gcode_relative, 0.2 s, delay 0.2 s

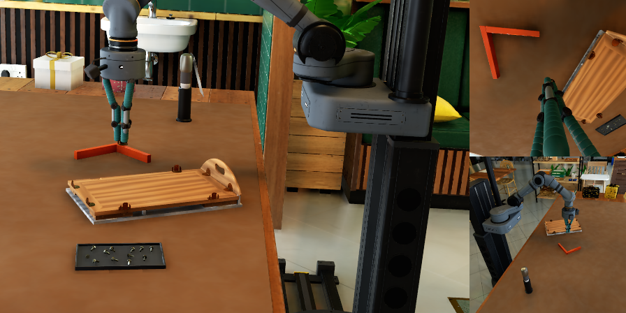R 577 155 89, 0 -1 -100, -100 -7 1, 5. Base. Camera 328 1785 528, -1 -96 -28, -100 -1 6

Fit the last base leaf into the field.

G91 G1 X12.0 Y35.2 Z0.2 A-0.1 B0.1 C-2.2 S5.1
